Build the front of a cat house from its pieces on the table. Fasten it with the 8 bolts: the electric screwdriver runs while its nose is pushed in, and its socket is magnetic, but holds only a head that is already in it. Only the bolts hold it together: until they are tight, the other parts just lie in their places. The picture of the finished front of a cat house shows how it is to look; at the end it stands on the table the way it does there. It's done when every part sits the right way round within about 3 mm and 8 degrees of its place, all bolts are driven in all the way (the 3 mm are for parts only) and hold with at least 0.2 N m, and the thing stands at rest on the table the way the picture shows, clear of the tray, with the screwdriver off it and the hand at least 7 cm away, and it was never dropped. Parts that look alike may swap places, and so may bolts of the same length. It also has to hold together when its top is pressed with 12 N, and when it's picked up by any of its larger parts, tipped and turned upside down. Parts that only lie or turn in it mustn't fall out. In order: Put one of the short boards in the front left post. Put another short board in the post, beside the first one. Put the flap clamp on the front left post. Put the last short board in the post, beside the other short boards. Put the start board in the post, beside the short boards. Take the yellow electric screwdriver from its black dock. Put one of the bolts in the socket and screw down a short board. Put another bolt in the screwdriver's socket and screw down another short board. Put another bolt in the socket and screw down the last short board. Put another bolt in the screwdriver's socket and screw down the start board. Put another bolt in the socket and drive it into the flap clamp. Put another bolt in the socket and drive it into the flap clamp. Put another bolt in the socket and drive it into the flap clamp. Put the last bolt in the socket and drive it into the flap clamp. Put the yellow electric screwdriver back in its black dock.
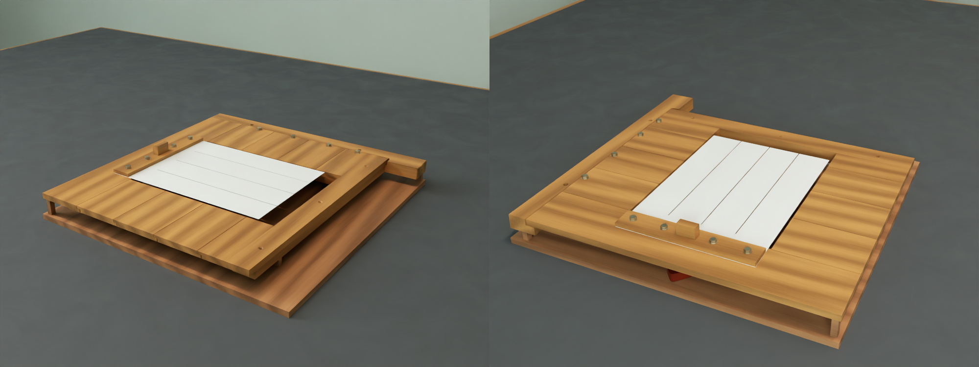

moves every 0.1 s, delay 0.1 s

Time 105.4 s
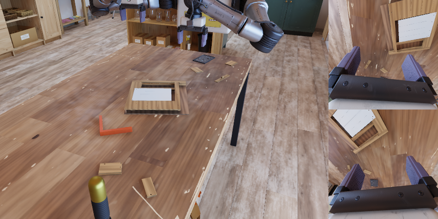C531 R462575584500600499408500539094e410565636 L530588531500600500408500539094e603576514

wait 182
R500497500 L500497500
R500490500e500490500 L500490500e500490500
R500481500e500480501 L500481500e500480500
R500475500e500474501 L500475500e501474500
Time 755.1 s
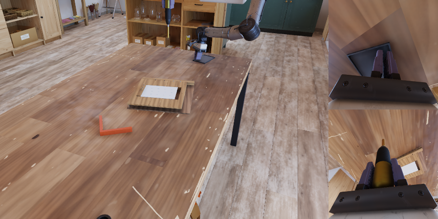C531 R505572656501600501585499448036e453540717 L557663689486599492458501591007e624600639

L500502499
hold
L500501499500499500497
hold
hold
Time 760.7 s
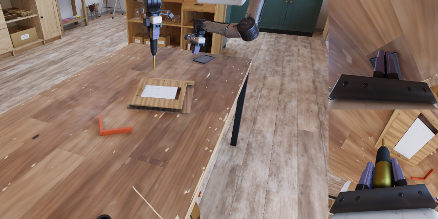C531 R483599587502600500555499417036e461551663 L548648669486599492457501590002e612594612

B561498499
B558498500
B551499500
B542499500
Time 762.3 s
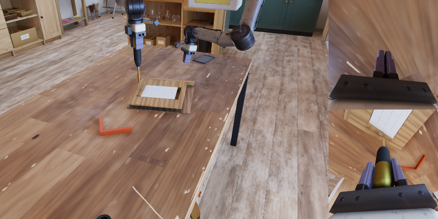C531 R468598552502600500555499416036e447551631 L533648634486599493457501590002e599594580

hold
hold
hold
R501501499
R503506497
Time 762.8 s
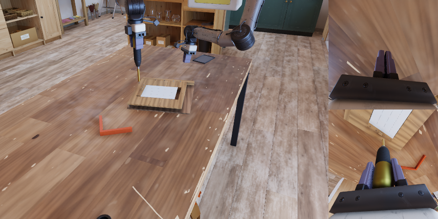C531 R468599552502600500555499416036e447551631 L533648634486599493457501590002e599594580

R504511497
R502514498
R500512500
R500505500
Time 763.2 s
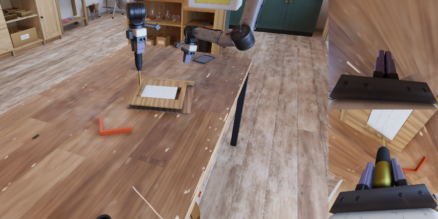C531 R469605551502600500555499416036e449554631 L533648634486599493457501590002e599594580

hold
hold
hold
hold
hold
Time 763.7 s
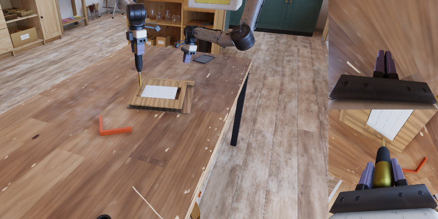C531 R470605551502600500555499416036e449554631 L533648634486599493457501590002e599594580

hold
hold
hold
hold
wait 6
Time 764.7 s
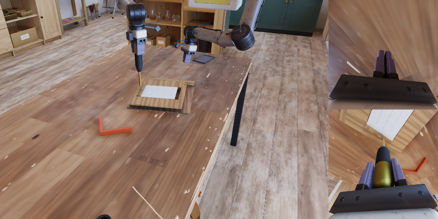C531 R470605551502600500555499416036e449554631 L533648634486599493457501590002e599594580

hold
hold
hold
hold
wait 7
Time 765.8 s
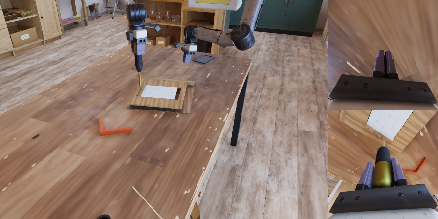C531 R470605551502600500555499416036e449554631 L533648634486599493457501590002e599594580

hold
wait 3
R499499500
R499502499
R499505499
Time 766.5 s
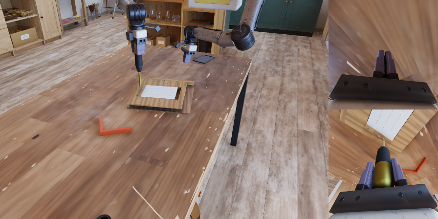C531 R469605551502600500555499416036e449555631 L533648634486599493457501590002e599594580

R499507499
R499507499
R499505499
R499502499
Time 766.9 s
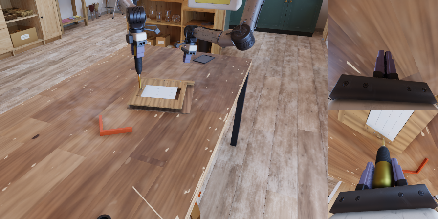C531 R469609551502600500555499416036e449556630 L533648634486599493457501590002e599594580

R498501498
R497500498
R501499499
R505499501
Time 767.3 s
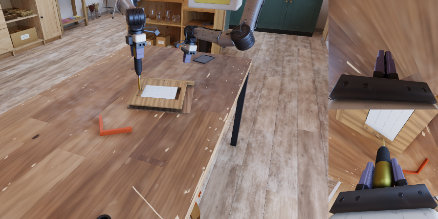C531 R468609550502600500555499416036e450556630 L533648634486599493457501590002e599594580

R502499503
R497500504
R495499500
R498498495
